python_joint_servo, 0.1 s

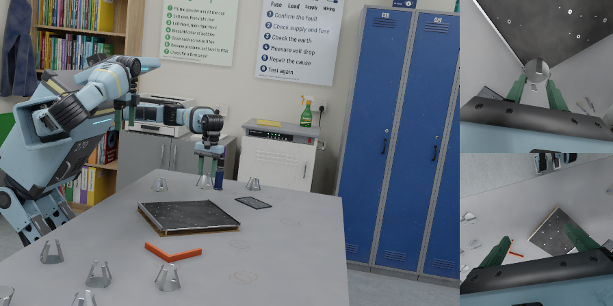R joints 140 50 -66 119 -58 115 -101, 367 -228 353, 1 0 -100, 0 100 0, 110. L joints 124 2 -89 51 -88 93 -49, 628 24 158, -1 0 -100, -99 13 1, 43. Torso joints 356. Base. Camera 1062 -1913 649, -17 97 -20, 97 20 11
right.servo_j([2.437, 0.876, -1.156, 2.082, -1.012, 2.014, -1.760])
right.gripper.move(0.110)
left.servo_j([2.167, 0.032, -1.548, 0.884, -1.537, 1.630, -0.850])
left.gripper.move(0.043)
torso.move(0.356)
base.move(0.000, 0.000, 0.000)

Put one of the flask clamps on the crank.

left.servo_j([2.158, 0.027, -1.551, 0.877, -1.541, 1.622, -0.852])
left.gripper.move(0.033)
